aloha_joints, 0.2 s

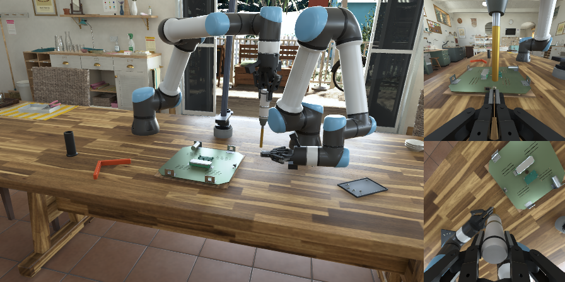R joints 55 32 53 85 90 97, 366 241 1079, 1 0 -100, -67 -74 0, 35. L joints -40 20 139 75 40 5, 372 265 841, 0 -100 -7, -100 0 0, 2. Camera 1522 347 1338, -90 -24 -37, -26 96 1
[-0.695, 0.342, 2.433, 1.313, 0.698, 0.082, 0.02, 0.953, 0.560, 0.918, 1.477, 1.575, 1.687, 0.41]

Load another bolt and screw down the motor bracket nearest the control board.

[-0.698, 0.345, 2.434, 1.307, 0.695, 0.078, 0.00, 0.953, 0.560, 0.914, 1.474, 1.575, 1.687, 0.27]
